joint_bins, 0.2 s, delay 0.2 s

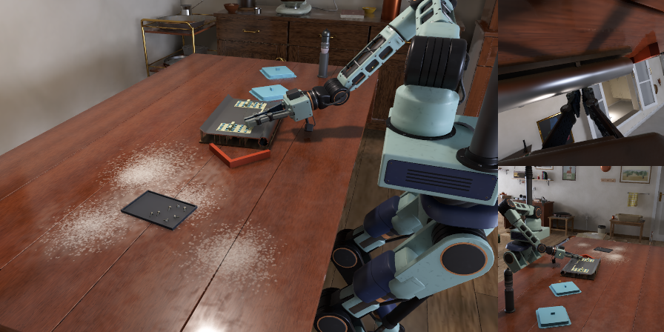R joints 93 75 44 117 64 34 13, 495 -168 55, 82 50 -27, -52 86 0, 6. Torso joints 307. Base. Camera 107 933 554, 30 -82 -49, -94 -34 0

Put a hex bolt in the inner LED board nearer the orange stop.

128 127 128 128 128 127 129 19 128 128 128 128
